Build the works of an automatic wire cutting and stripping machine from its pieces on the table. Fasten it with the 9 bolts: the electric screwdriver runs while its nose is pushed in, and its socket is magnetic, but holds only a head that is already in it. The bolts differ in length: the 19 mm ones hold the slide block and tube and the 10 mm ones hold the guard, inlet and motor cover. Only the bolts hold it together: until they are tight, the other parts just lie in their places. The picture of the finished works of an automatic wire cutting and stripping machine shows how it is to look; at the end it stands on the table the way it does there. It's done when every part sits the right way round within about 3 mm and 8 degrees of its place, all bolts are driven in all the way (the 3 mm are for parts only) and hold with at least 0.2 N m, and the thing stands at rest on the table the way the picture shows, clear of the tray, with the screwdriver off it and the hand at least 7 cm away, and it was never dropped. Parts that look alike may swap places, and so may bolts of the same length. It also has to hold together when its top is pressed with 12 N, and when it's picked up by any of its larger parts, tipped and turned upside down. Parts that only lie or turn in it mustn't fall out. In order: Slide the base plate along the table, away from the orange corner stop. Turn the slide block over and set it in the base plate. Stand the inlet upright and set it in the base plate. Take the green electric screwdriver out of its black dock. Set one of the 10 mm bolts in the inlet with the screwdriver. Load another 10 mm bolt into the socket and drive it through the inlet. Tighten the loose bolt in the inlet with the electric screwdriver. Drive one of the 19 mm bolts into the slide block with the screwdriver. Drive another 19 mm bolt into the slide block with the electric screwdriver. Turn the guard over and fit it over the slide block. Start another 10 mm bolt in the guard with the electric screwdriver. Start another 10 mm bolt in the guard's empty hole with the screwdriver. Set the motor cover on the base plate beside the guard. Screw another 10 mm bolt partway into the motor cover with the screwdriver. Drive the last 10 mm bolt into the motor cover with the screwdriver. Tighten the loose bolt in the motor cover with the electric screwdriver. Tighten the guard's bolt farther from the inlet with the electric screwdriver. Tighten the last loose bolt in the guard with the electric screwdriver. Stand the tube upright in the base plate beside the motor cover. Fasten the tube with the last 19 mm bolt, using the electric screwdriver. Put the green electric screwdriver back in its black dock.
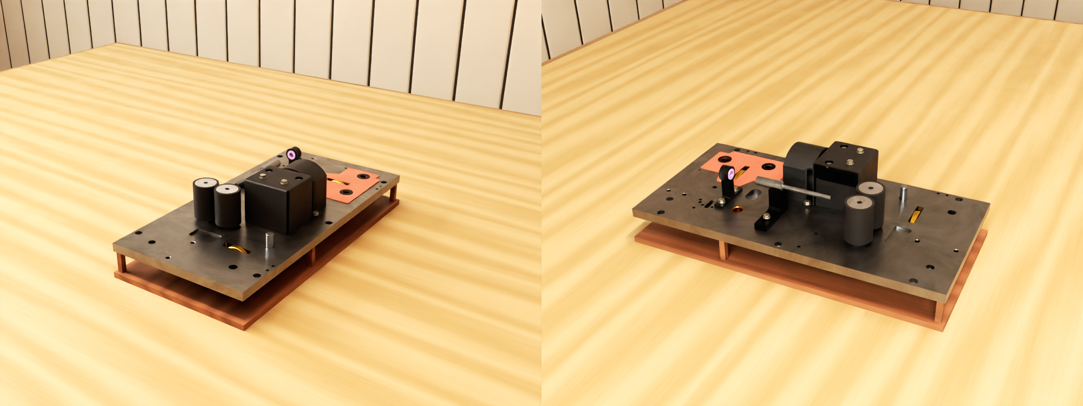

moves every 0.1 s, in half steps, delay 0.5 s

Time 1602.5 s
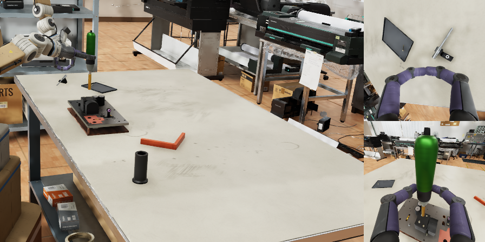C519 R420610737568525569571500429027t500478646i500521645e343613644 L373658864548587492413549504000t500508629i500497628e328544886

hold
hold
hold
hold
hold
Lt500495496i500506496
Lt500505501i500493501
Lt500512501i500483502
Lt500513502i500482503
hold
Lt500504500
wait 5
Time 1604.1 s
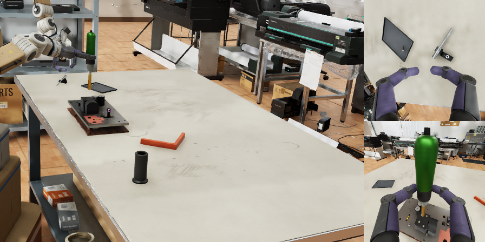C519 R420610737568525569571500429027t500478646i500521645e343613644 L373658864548587492413549504023t500521631i500481630e328544886

hold
hold
hold
hold
hold
hold
hold
hold
hold
hold
hold
hold
hold
hold
Rt500528487
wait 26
Ri500461479
L497490500
L496480498
L496464498
L497450500e501450477
L499434498
L500422497
L500414497
L500412500e457426465
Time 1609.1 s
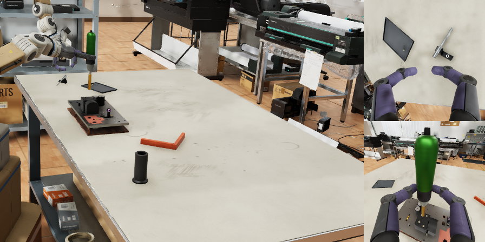C519 R420610737568525569571500429027t500478645i500522645e343613644 L373657864548587492413549504027t500522630i500479631e328542885

L499420498e439444478
L499426498e434458484
L497442500e446472487
L498460501
L497478500e484492495
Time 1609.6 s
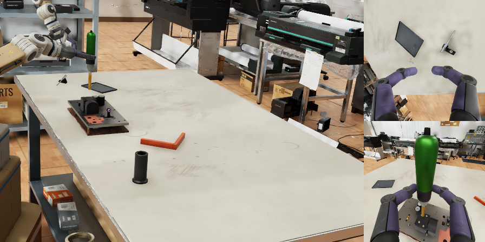C519 R420610737568525569571500429027t500478645i500522645e343613644 L374640864548587492413549504027t500522630i500479631e325525877

hold
L499496498
hold
hold
hold
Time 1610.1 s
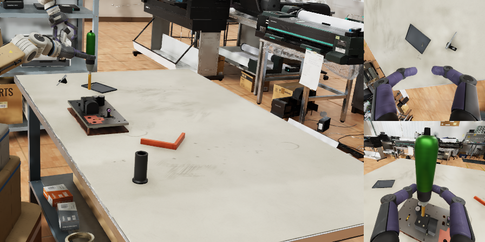C519 R420610737568525569571500429027t500478645i500522645e343613644 L373624864549587492413549504027t500522630i500479631e310514872

hold
L500496503502502496500e494508509
L504494509505506494500e481518519
L509494516510512490500e470528530
L514494519513518488500e461542538
L520496520515522484500e457556546
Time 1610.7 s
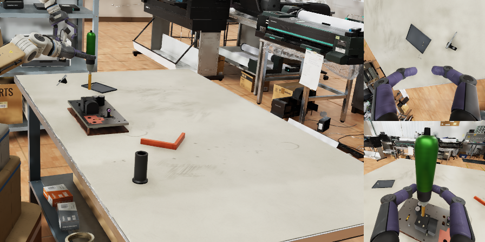C519 R420610737568525569571500429027t500478645i500522645e343613644 L374623864548587492413549504027t500522630i500479631e309514872

L526500516520528483500e458574551
L534502510523534481500e465592553
L542504494526540481500e477602549
L552502479530546480500e496614545
L562498462535552480500e517616537
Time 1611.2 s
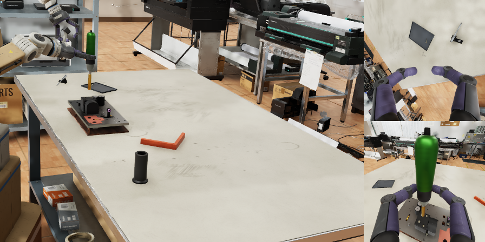C519 R420610737568525569571500429027t500478645i500522645e343613644 L376623868554584493418554516027t500522630i500479631e303519878

L571490448539558479500e540614528
L574482436542560479500
L578468423545564477500
L573458420547562476500e585570495
Re501500502 L564450421547558476500e587548486
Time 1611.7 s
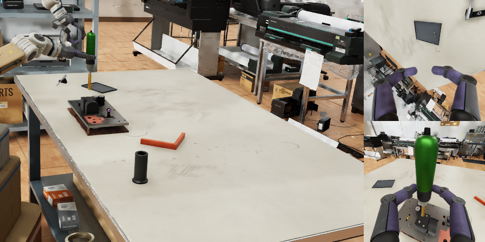C519 R420610737568525569571500429027t500478645i500522645e343613644 L388624867565576489440559555027t500522630i500479631e294543890

L556444424545556477500
L550442429545552477500
L539442442540542481500e572500477
L524458458531530485500
L514470472520518490500
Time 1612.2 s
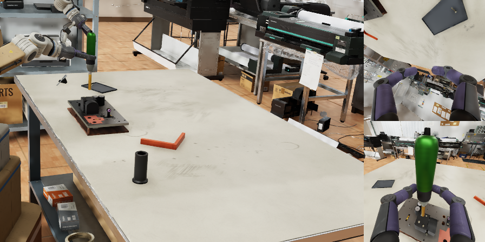C519 R420610737568525568571500429027t500478645i500522645e343612644 L408617850570568479492537593027t500522630i500479631e310567893

L505484484509508496500
L501492494503502498500
hold
hold
hold
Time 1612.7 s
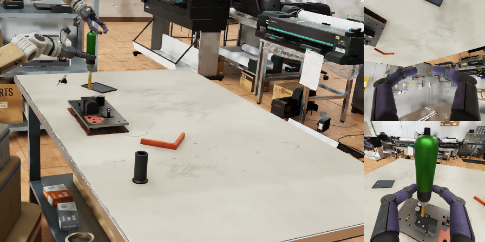C519 R420610737568525569571500429027t500478645i500522645e343613644 L419605836572565475531502595027t500522630i500479631e328570889

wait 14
Ri500461480
hold
hold
hold
Rt500528487
hold
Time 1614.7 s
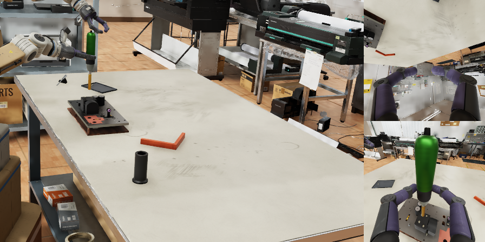C519 R420610737568525569571500429027t500478645i500522645e343613644 L419605835572565475533499594027t500522630i500479631e330570888

hold
Ri500461479
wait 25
L493502500500498497500
L486510505501494494500
Ri500461480 L473522517501486487500
L458532528500478480500
L448538533501472477500
L448538533498474477500
L449536532496476478500
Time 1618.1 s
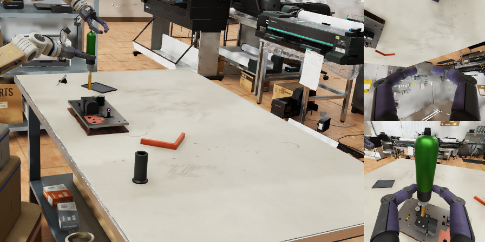C519 R420610737568525569571500429027t500478645i500522646e343613644 L419605835573564476532499595027t500522630i500479631e330570888

L452534535496476481500
L453530537494478485500
L452530543492478486500
L447534556489476485500
L440536571488474487500
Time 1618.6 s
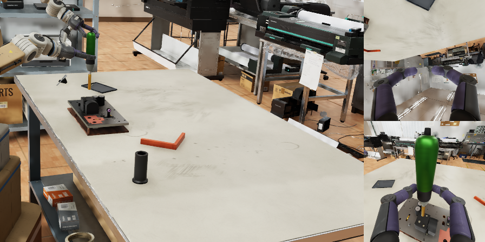C519 R420610737568525569571500429027t500478645i500522646e343613644 L409614843586550492512495599027t500522630i500479631e314570893

L438538578486474488500
L439540579484476492500
L441540578482476496500
L441536575481478501500
L435534577481478504500
